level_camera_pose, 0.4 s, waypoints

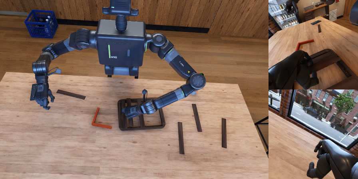R -427 927 572, 21 94 -26, -1 -26 -97, 23, tips 16 21 106, 17 74 107, 6 43 74, -10 40 66, -21 39 59. L 29 1081 637, -4 94 34, 99 0 10, 14, tips 16 -27 107, 17 -66 108, 6 -45 63, -10 -43 56, -22 -42 51. Base. Camera 1881, 4 79 61, 100 -6 0
R393732393521594474499474403023t500500500i500500500m500500500r500500500l500500500 L507770409496594534599500510014t500500500i500500500m500500500r500500500l500500500 B500500500

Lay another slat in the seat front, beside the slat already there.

R393732393521594475499474403022i500499499r500500499 L507776409496594534599500510000t499495497i501506497m500501501l501501500 B501499500
